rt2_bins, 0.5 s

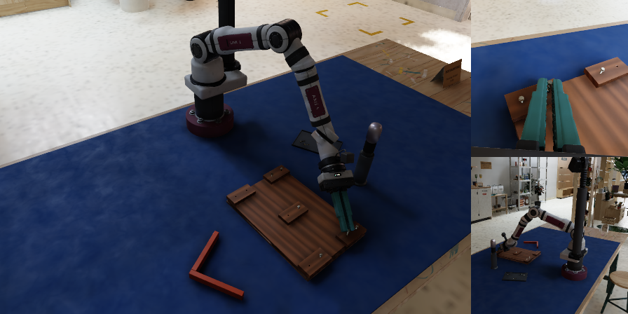R 621 26 49, 79 -36 -49, -41 -91 1, 6. Camera 923 -510 741, -63 42 -65, 55 83 1

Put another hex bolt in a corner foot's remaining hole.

0 128 128 124 126 130 128 255
